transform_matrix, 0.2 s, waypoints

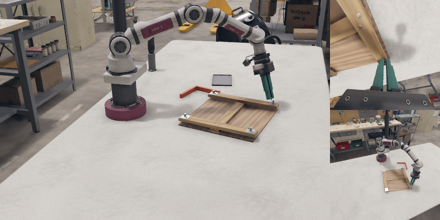R 564 177 815, 29 -22 -93, 61 79 1, 6. Camera 624 -1317 1419, -30 86 -41, 95 31 -4
matrix: -0.734 0.612 0.294 0.564 0.572 0.791 -0.216 0.177 -0.365 0.010 -0.931 0.815; gripper: 0.006

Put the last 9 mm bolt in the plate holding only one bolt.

matrix: -0.735 0.611 0.296 0.564 0.572 0.792 -0.215 0.176 -0.365 0.012 -0.931 0.811; gripper: 0.000
